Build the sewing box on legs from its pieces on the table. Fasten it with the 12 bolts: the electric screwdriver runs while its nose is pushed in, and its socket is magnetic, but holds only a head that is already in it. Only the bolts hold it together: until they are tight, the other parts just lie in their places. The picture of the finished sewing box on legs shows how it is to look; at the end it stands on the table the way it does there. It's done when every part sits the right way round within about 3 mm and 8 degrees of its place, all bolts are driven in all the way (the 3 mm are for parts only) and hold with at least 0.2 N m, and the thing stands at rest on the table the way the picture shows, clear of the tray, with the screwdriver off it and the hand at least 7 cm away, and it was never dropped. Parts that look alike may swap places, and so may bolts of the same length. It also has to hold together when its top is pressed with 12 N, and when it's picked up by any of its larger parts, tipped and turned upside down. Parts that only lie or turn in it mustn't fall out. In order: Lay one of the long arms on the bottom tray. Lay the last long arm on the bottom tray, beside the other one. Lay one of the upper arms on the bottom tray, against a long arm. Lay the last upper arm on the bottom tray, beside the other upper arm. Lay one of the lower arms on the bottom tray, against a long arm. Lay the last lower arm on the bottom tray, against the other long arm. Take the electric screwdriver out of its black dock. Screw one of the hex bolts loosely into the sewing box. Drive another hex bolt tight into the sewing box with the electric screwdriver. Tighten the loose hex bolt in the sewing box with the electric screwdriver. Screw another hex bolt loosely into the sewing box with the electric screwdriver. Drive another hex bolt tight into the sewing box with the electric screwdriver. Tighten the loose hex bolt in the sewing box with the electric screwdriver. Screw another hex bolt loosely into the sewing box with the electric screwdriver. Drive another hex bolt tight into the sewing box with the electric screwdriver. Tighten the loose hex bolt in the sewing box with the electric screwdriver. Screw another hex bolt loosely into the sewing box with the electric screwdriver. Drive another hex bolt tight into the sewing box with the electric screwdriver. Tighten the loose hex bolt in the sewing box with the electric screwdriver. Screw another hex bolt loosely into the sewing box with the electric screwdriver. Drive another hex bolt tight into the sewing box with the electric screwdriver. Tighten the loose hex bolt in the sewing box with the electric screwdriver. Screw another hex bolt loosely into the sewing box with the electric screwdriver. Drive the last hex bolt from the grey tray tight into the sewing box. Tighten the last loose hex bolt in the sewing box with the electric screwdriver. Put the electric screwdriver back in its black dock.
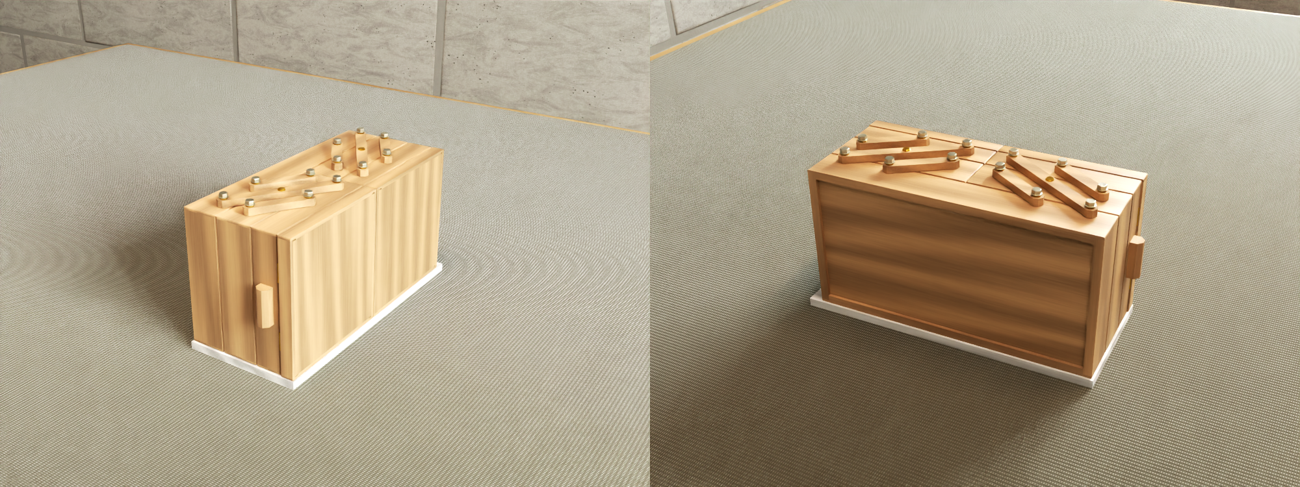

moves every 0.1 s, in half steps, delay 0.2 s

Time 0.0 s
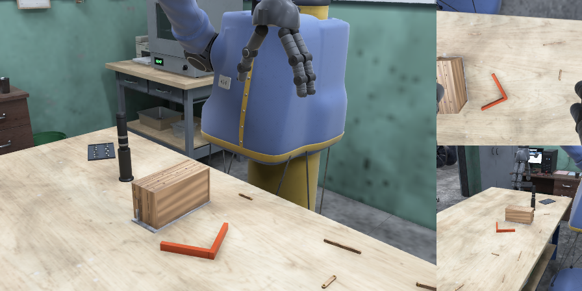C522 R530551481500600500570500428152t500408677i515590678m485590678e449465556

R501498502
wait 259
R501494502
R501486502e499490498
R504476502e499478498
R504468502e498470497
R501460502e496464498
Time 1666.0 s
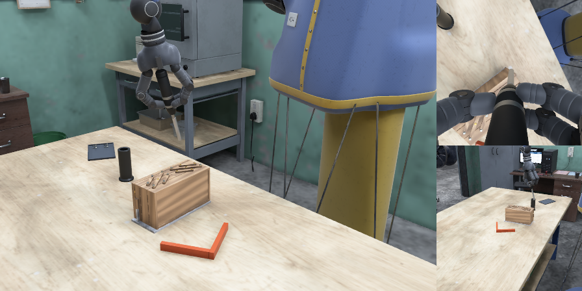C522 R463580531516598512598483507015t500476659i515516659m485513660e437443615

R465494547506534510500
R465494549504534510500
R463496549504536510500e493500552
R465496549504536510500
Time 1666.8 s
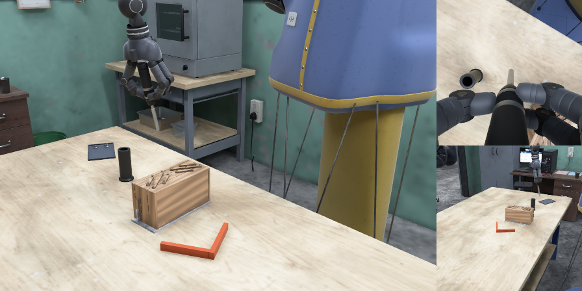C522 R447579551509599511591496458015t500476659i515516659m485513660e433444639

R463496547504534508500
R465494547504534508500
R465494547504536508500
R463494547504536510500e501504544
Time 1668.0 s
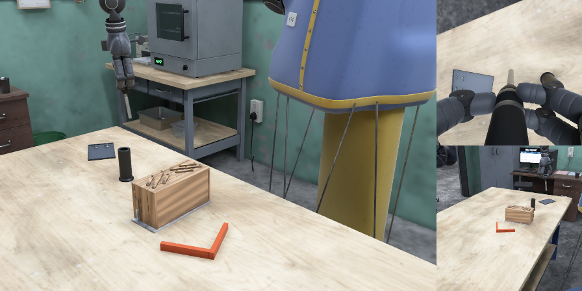C522 R422579583502599512530511405016t500476659i515516659m485513660e434448671

R461496547502536508500
R463494545502534508500
R463494547502536506500
R463494547502536506500e507512538
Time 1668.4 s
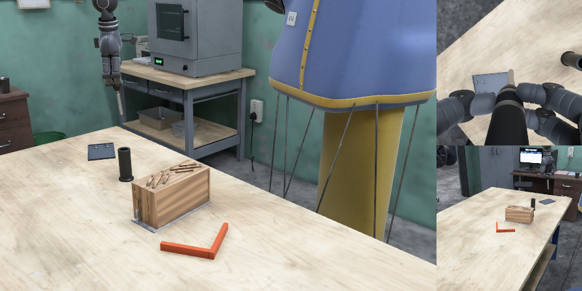C522 R413579594501599512503512401016t500476659i515516659m485513660e435450680

R463496545500536506500
R465498543500536506500
R467502544502536506500e504516530
R471506542502536506500
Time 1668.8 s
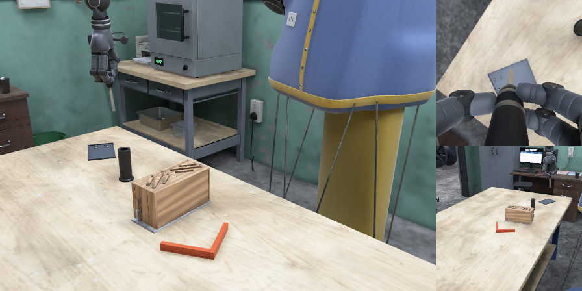C522 R403579605501599512472511405016t500476659i515516659m485513660e437453689

R473508538500536506500
R477514534500536506500
R480518532500536506500e500522520
R482524526500536504500
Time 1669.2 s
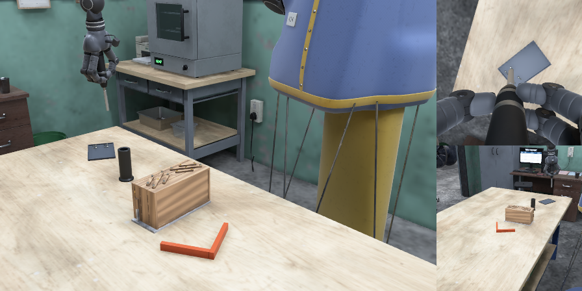C522 R398582613500599512449510415016t500476659i515516659m485513660e438457695

R488530522500536504500
R492536518500536504500
R494540514498536506500
R498548508498536506500e492534508
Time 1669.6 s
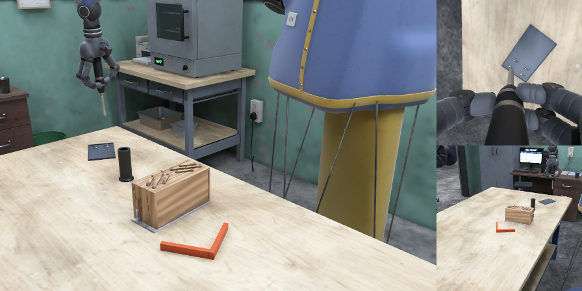C522 R393591618501599511425508434016t500476659i515516659m485513660e437463698

R502552504498536504500
R504556502498536504500
R506556502498534504500
R506552504498532504500e492538504
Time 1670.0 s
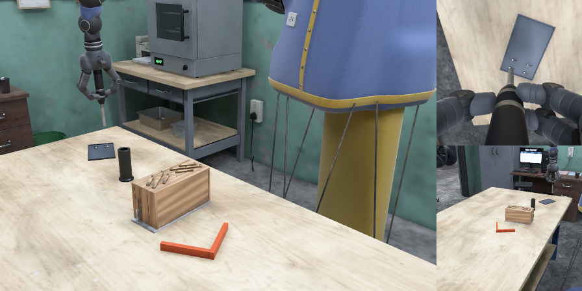C522 R393602619501600510411506454016t500476659i515516659m485513660e435470699

R506542502498528502500
R504530500498520502500e494538510
R504516500498512502500
hold
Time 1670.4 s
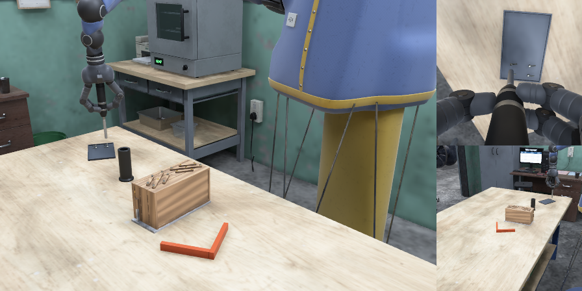C522 R394613620502600508403504475016t500476659i515516659m485513660e434478700

hold
hold
hold
hold
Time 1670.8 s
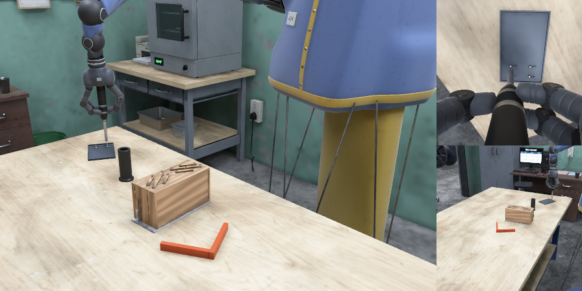C522 R394613620501600508403503476016t500476659i515516659m485513660e434479701

hold
hold
hold
hold
hold
hold
hold
hold
hold
hold
hold
hold
Rm500492496
hold
hold
hold
hold
Ri500489494
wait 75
R504498498
R506508494
R508518490
R506518492
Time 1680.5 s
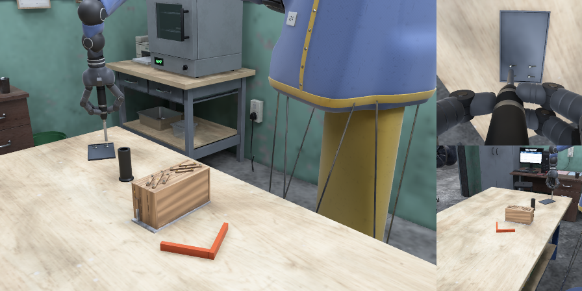C522 R394614620501600508403503476016t500476659i515516659m485513660e433480701

R504512496
R504506498
R504500498
R504500496500494500500
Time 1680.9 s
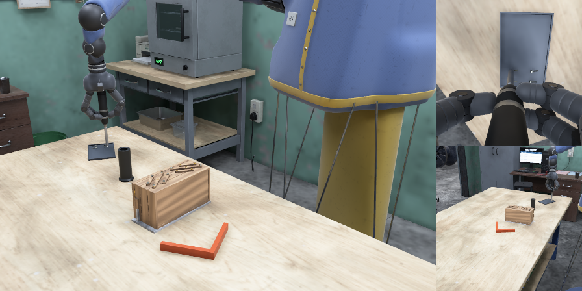C522 R394618619502600508403503476016t500476659i515516659m485513660e432482700

R504500494500486500500e498520502
R506500492500478500500e498530506
R506500490500470500500
R508498488500466500500
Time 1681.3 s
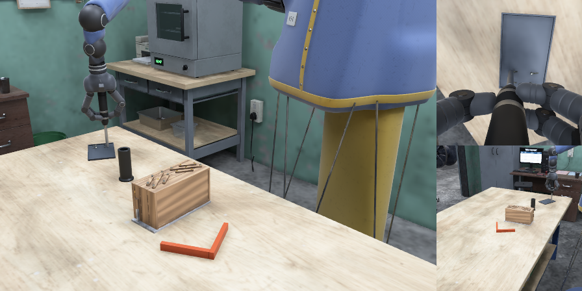C522 R395618618501600508405503469015t500476659i515516659m485513659e432484700

R510498486500464500500m500492497
R510498486500462500500
R508498488498462498500i500489493
R508498488498464498500e498496492
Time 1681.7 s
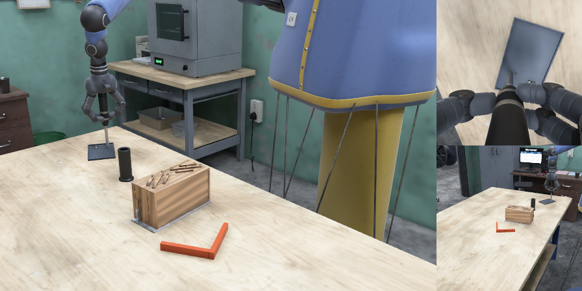C522 R396618615499600508416503446015t500476659i515516659m485513659e431484698

R508498488500464500500
R508498486500464500500
R508498486500464500500
R510498486498464500500
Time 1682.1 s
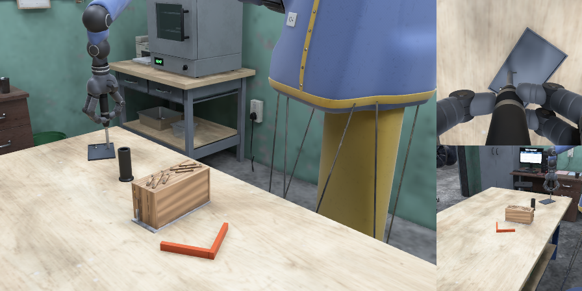C522 R397618613497600508435504424015t500476659i515516659m485513659e431482697

R510498488498464498500
R508498488500464498500e498512500
R508498488500464500500e498524504
R508498488500464500500
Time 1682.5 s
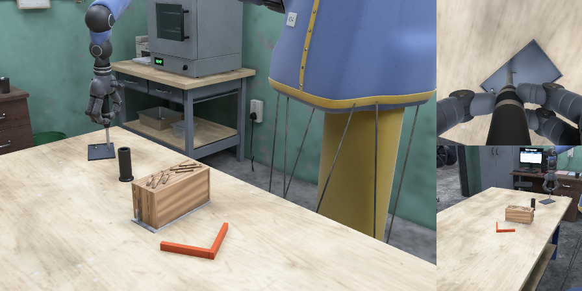C522 R399618610496600506461504408015t500476659i515516658m485513659e431483696

R508498488498464500500
R508498486498464500500
R508498486500466500500
R508498486500466500500
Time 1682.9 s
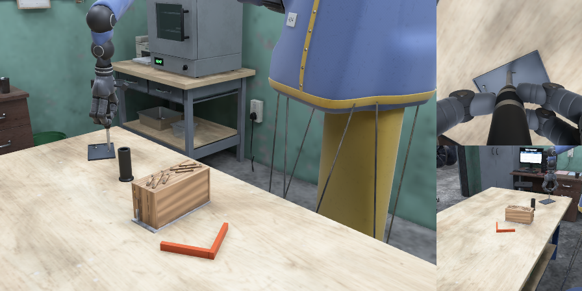C522 R400618608494600505484504401015t500476659i515516658m485513659e431484696

R508498486500464498500
R508498488500464498500e498514504
R506498488498464500500i500488493e500526510
R508498488498464500500
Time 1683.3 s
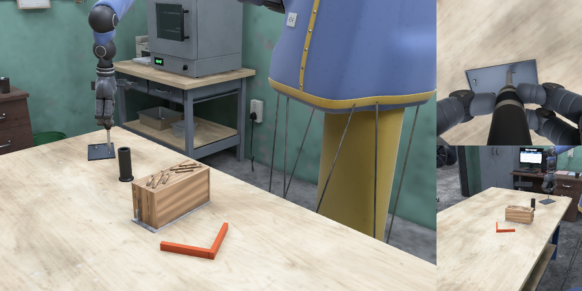C522 R401618605494600504511505401015t500476659i515516658m485513659e430484695

R510498488500464500500m500493497
R508498486500464500500
R508498488500466498500
R508498490498470498500
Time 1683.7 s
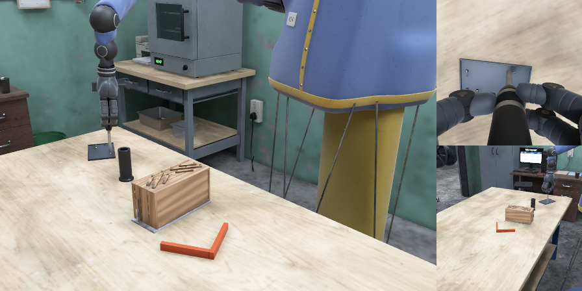C522 R402618603493600502538505408015t500476658i515516658m485513659e430486695

R508498490498476500500
R512498488498484500500
R514498486500492500500
R510498490
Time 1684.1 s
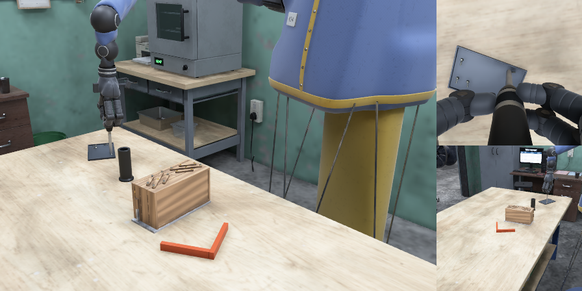C522 R404618600493600500557504418015t500476658i515516658m485513659e430486695

hold
hold
hold
hold
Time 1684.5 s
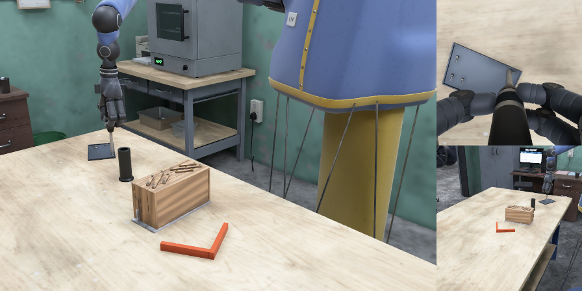C522 R405618599493600500558504419015t500476658i515516658m485513659e429486694

hold
hold
hold
hold
hold
hold
hold
hold
hold
hold
hold
hold
hold
Rt500511495
hold
hold
Ri500488492
hold
hold
hold
hold
hold
hold
hold
hold
hold
hold
hold
hold
hold
hold
hold
Rm500493498
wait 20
Ri500487492
hold
hold
hold
hold
hold
hold
Rt500511496
hold
R504498498
R508498496
R510498494
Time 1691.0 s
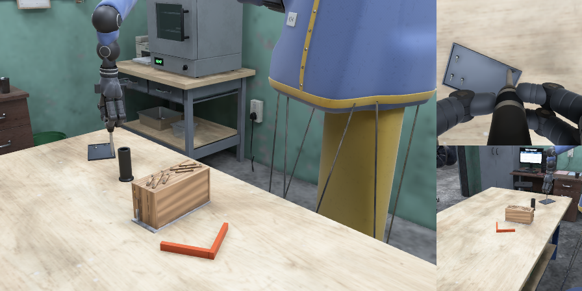C522 R404618599493600500558504419015t500476659i515516658m485513659e429486694

R510498494
R508494496e500498500
R506488498
R504484500498504498500i500487491m500493497
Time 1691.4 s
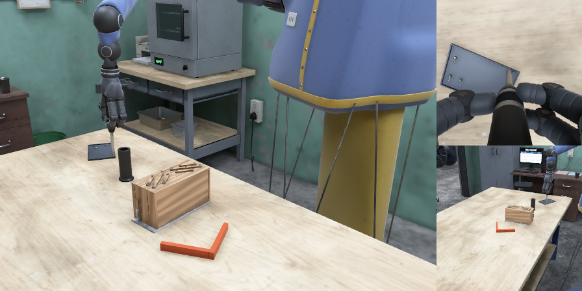C522 R406618598493600500558505419015t500476659i515516658m485513659e429485693

R500488504494512496500m500493497
R498492508492518494500t500512494
R496494512490524492500
R494496514488530492500
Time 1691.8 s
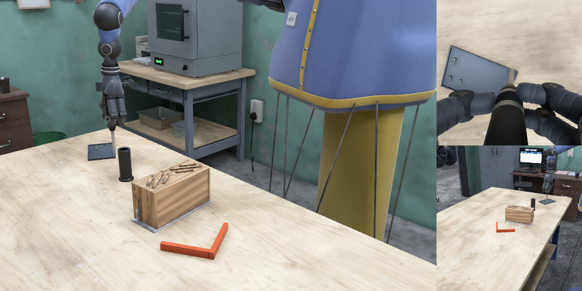C522 R406617599495600497552500414016t500476659i515516658m485513660e431486697

R494496514488532492500e517516542
R496496514488532490500
R496496514488532488500
R494498516490532488500
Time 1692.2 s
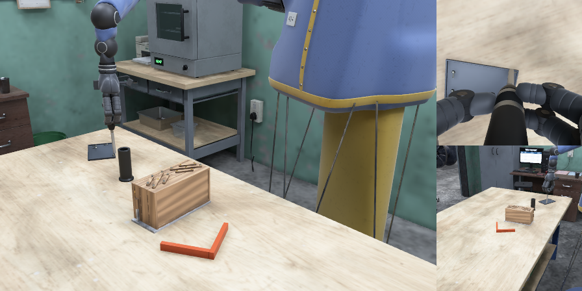C522 R404617602501599489530489405016t500476659i515516658m485513660e434489706

R494498516490532486500
R494498514490532486500
R494500516490532486500
R494500516490532484500e516516528
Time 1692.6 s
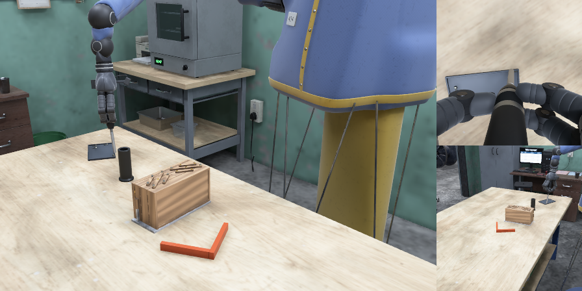C522 R403617605507598482508481402016t500476659i515516658m485513660e438494714

R494500514492532484500
R494500514492530484500
R496502514492530482500
R496500514492530480500
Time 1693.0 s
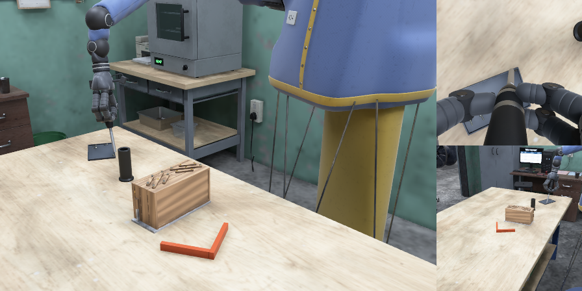C522 R401618608513595473481476405016t500476659i515516658m485513660e441497720

R496502514494530480500
R496504514494530480500
R494502514494530480500
R496504514494528478500
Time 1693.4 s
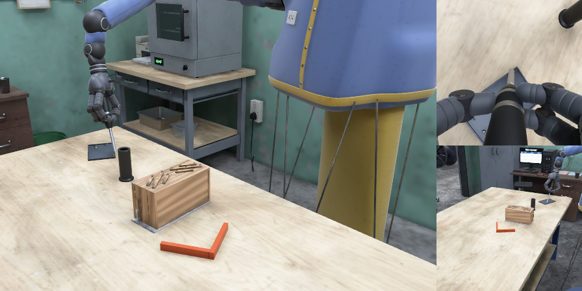C522 R400619611520591465457476413016t500476659i515516658m485513660e444501725

R494504514494528478500i500488492
R496506514496528476500
R496504512496526476500
R496506512496526476500e502514502
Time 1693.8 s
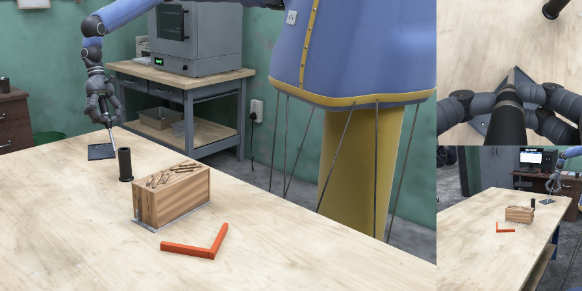C522 R398621614526586456435482426016t500476659i515516658m485513660e446506728

R496506512496526476500
R496506512496524474500
R496506512498524474500
R496506512498524472500
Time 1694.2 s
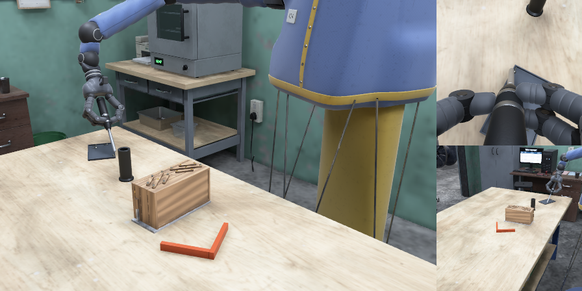C522 R397623616533579448420494441016t500476659i515516658m485513660e447509728

R498508512498524472500
R496510512498522472500
R496508510498520472500
R498510508498520470500
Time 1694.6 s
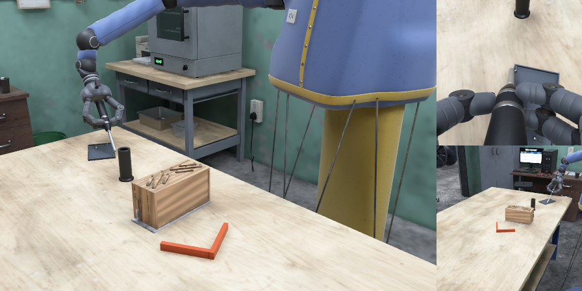C522 R395625619540569440411515458016t500476659i515516658m485513660e447514728

R498510508500520470500
R498510510500520470500
R498510510500518470500
R498510508500516470500e490524484
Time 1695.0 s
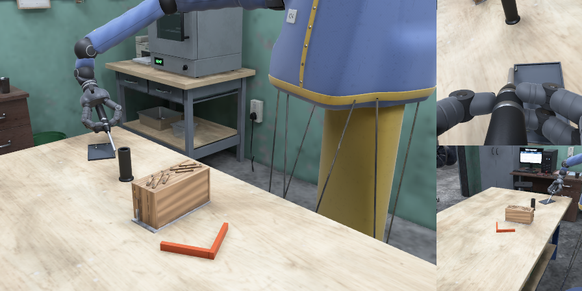C522 R394628621545561434411533470016t500476659i515516658m485513660e446520726

R498508506500516472500
R500506506500512476500
R500504506500510480500
R502504502502508486500
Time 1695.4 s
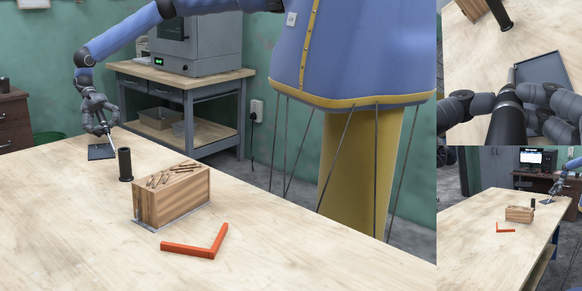C522 R394630623548550428417552480016t500476659i515516658m485513660e445524724

hold
R502496500500500498500
hold
hold
